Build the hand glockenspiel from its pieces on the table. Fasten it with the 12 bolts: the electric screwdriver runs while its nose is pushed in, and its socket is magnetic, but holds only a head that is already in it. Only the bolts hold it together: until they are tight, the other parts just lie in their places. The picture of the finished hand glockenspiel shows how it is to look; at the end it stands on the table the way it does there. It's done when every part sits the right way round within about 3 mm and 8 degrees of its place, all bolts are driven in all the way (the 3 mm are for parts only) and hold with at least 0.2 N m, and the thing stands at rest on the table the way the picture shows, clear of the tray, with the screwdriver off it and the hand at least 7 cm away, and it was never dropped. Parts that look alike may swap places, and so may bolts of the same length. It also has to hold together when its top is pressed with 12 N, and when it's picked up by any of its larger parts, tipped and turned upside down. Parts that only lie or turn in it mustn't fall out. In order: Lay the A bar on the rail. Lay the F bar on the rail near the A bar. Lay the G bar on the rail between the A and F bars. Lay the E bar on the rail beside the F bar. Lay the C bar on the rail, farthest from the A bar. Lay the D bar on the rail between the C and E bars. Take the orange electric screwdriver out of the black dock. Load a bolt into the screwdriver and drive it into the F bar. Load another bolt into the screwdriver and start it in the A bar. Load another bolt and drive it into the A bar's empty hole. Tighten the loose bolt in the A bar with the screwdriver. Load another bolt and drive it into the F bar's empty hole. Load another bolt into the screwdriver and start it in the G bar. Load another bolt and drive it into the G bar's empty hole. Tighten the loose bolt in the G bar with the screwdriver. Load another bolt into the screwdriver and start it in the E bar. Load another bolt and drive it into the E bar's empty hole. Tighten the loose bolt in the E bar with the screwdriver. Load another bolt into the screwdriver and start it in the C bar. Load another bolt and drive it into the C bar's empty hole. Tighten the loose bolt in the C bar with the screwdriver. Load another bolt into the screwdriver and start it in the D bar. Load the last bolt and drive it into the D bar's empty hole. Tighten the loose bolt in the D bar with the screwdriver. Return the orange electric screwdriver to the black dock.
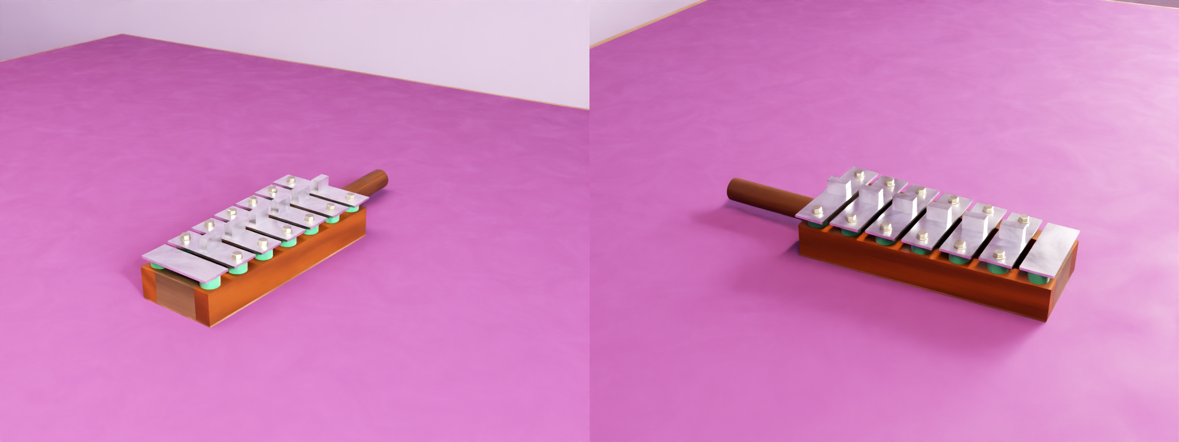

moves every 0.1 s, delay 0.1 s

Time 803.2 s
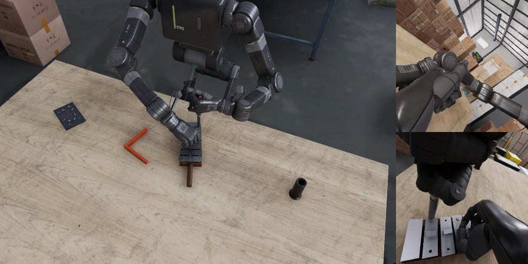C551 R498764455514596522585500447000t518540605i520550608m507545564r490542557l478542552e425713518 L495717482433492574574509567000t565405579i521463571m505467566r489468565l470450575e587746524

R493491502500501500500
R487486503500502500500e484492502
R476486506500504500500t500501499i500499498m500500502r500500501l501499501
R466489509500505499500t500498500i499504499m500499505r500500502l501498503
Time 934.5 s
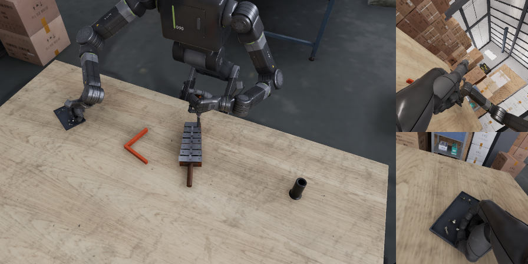C551 R362776491477594475426500568000t518537606i520552607m507544571r490541562l479539556e382715560 L493717480422491562561510579000t566406579i521465569m505469563r489470563l470450574e589747530

R501499500m500500497r500500497l500500498
R501497500m500500497l500500498
R500494500i501496498m500500497r500501498
R499492501m500500497r500501498
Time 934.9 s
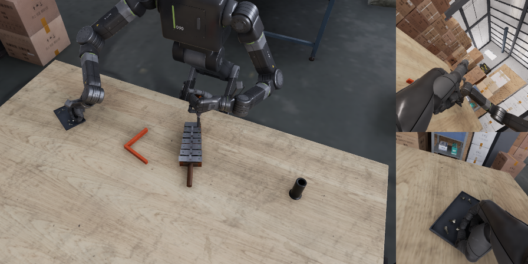C551 R363776491477594475426500568000t518538606i519552608m507544567r490540559l479540554e381715560 L493717480422491562561510579000t566406579i521465569m505469563r489470563l470450574e589747530

R500492501l500501499e497494500
R501494501r499501499
R501496500
Rt500503499l500501499
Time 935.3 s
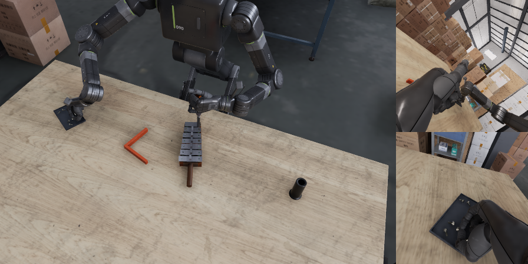C551 R362773491477594475426500568000t518537606i520551608m507544564r490542558l479541553e381714561 L493717480422491562561510579000t566406579i521465569m505469563r489470563l470450574e589747530

hold
hold
hold
hold
